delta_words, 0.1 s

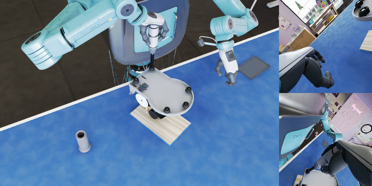R 46 638 759, 3 100 5, 90 -5 43, 26, tips 6 28 123, 25 68 125, 7 71 125. L 342 837 740, 0 100 0, -44 0 90, 21, tips 17 -22 106, 17 -72 108, 7 -43 74. Base. Camera 980, 0 78 63, 100 0 0

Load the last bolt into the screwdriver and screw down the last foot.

R left 1 down 8 tipaway 0 close 15t506521494i498491498m500490497 L right 0 close 1t500500500i499501499m499500500
